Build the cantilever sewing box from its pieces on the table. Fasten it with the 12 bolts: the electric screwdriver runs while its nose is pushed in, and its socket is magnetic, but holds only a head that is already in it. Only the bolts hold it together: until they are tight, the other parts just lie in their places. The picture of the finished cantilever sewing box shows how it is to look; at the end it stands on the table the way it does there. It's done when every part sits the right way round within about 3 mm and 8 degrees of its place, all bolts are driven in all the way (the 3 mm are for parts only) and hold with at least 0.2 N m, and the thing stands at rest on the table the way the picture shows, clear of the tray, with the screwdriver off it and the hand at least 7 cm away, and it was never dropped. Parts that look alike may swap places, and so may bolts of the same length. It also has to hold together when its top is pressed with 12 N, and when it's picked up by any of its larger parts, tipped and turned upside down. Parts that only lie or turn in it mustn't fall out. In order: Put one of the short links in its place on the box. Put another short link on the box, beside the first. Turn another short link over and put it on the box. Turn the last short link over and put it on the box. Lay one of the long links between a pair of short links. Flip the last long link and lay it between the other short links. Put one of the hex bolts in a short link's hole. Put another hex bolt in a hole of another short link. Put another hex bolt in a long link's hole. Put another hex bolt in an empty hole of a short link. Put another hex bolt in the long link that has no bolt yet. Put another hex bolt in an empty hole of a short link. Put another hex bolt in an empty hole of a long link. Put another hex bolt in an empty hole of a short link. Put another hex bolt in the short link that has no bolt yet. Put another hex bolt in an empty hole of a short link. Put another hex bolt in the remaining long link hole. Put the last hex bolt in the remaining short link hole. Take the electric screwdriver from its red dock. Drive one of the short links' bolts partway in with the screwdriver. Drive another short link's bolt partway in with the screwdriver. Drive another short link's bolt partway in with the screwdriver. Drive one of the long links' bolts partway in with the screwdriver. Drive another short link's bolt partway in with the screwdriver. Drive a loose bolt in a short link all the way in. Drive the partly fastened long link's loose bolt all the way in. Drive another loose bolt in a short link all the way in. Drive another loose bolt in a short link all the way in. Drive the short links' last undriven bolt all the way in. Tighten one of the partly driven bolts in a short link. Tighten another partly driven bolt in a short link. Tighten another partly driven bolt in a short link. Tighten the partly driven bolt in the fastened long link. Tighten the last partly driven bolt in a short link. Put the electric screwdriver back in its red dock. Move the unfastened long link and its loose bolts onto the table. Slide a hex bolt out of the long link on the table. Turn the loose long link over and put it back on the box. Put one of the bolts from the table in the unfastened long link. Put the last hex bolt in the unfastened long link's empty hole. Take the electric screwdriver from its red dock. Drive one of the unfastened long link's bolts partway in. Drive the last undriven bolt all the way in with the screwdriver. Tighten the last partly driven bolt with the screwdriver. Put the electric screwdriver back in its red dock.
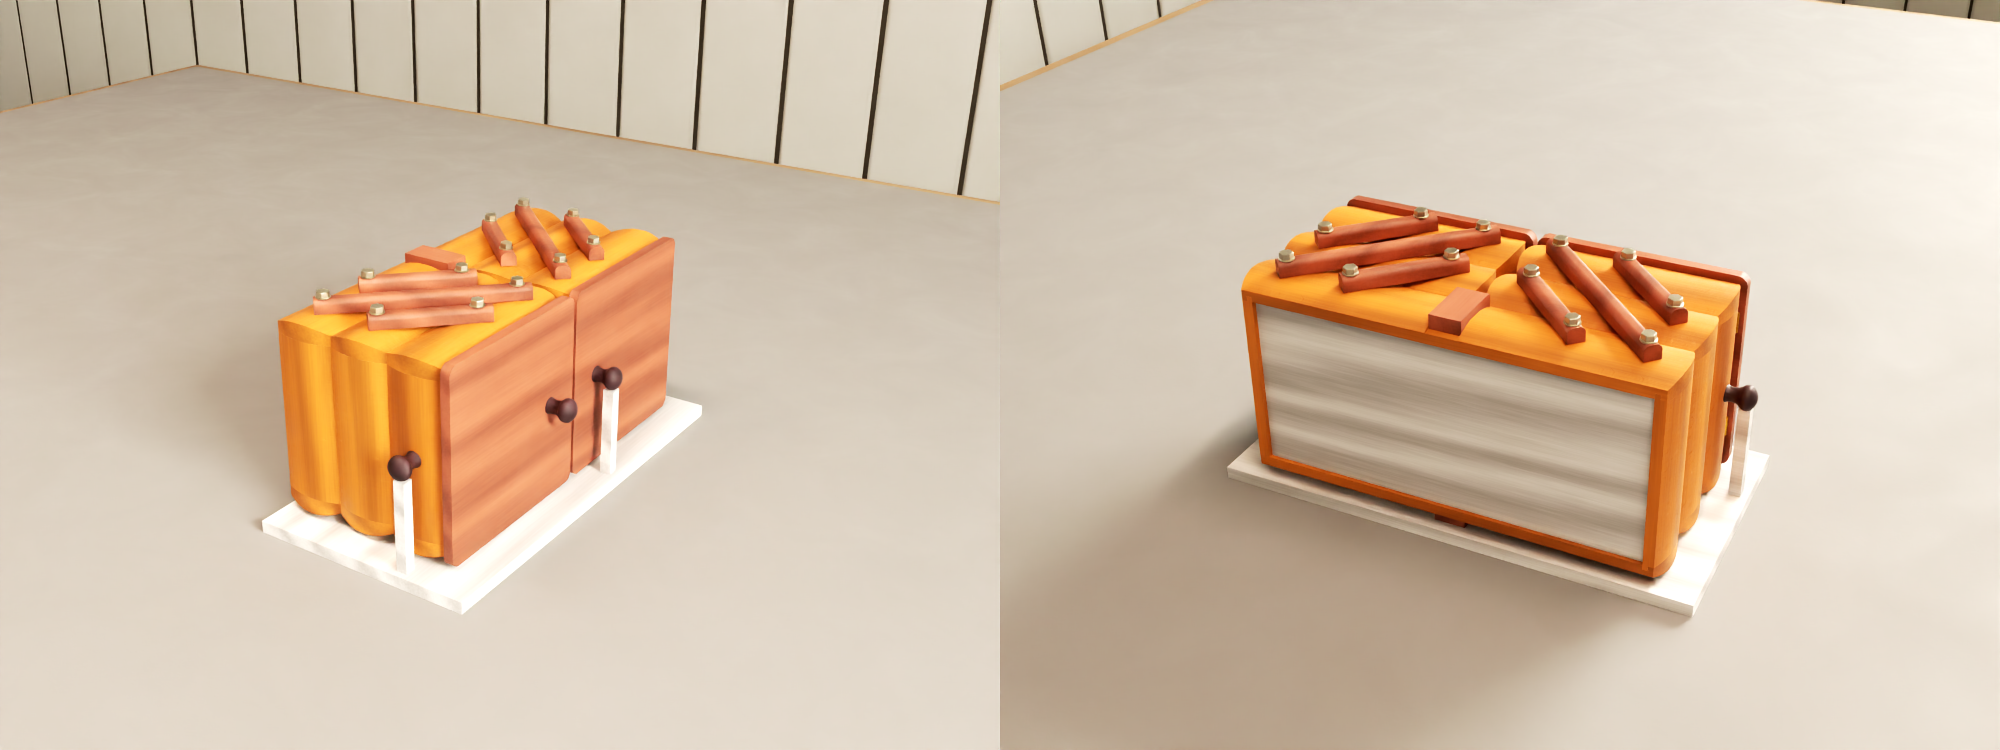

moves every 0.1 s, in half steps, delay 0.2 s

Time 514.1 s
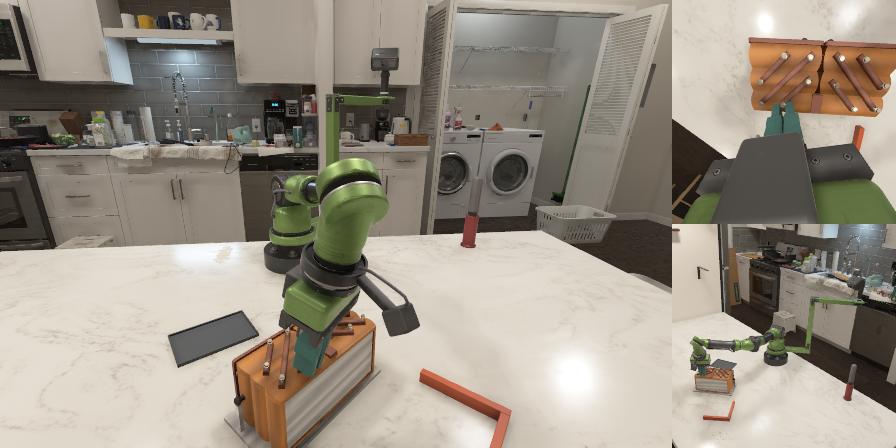C519 R490578334478597512548500588006e508541402

hold
hold
hold
hold
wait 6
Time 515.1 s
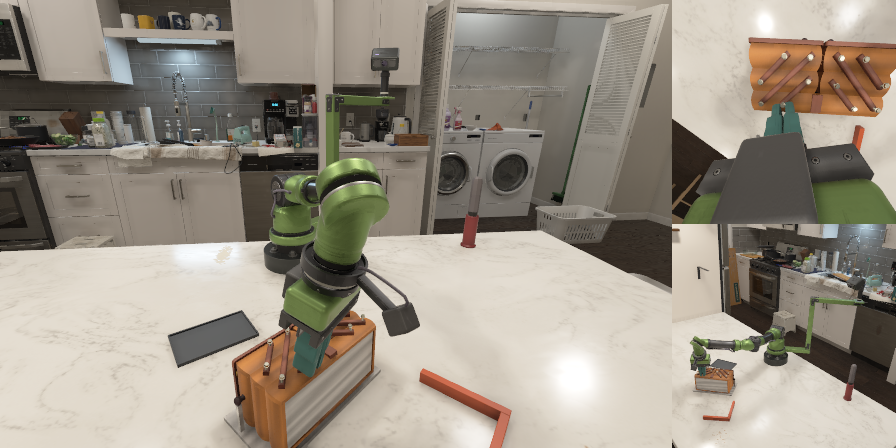C519 R490578334478597512548500588006e508541402

hold
hold
hold
hold
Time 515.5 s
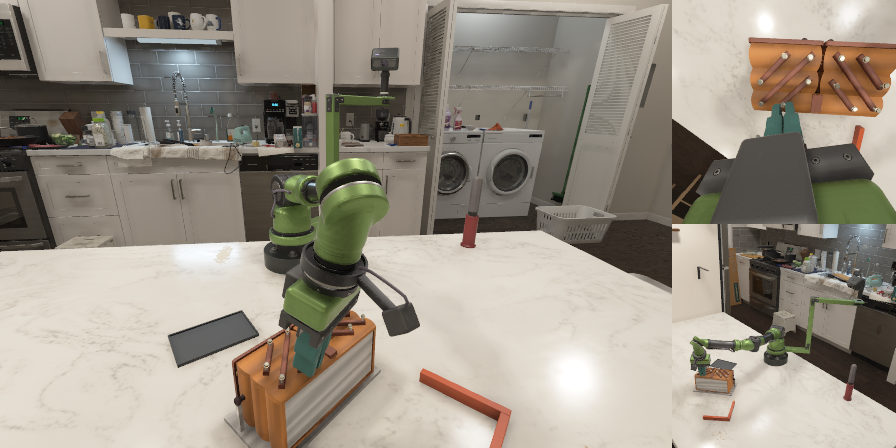C519 R490578334478597512548500588006e508541402

R502502500
R502504498
R502506498
R500506500
R500504500
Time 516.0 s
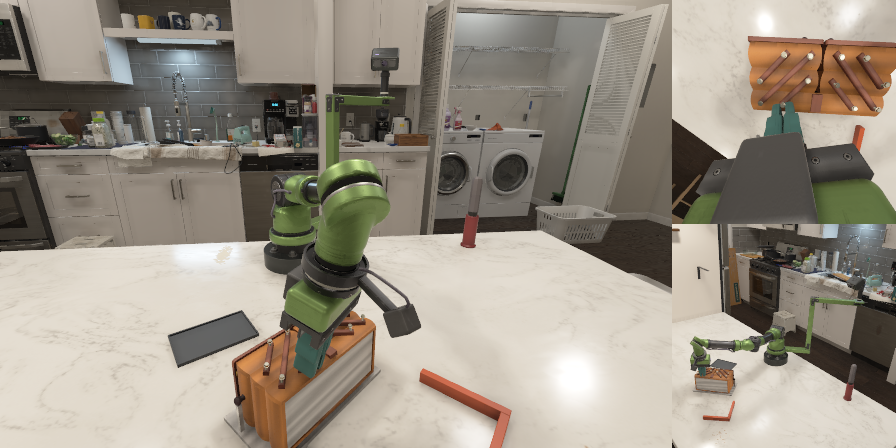C519 R490579333478597512548500588006e507541402

R500504500
hold
R500500498
R500500500
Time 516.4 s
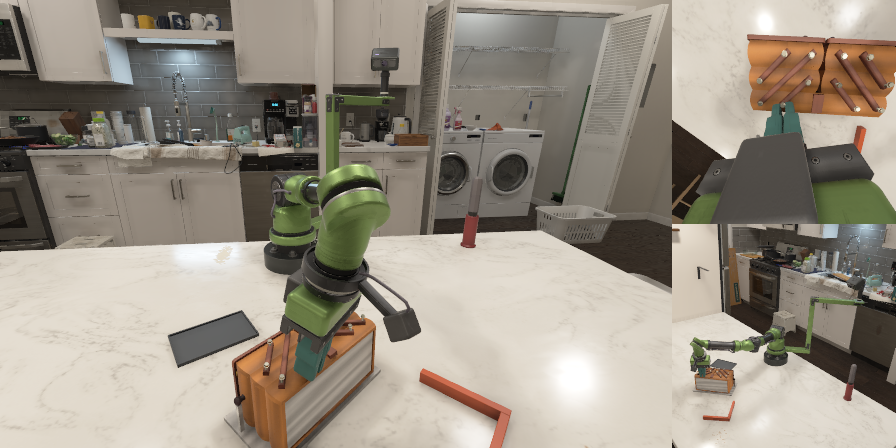C519 R490579333478597512548500588006e508542402

hold
hold
R500500502
R498500502
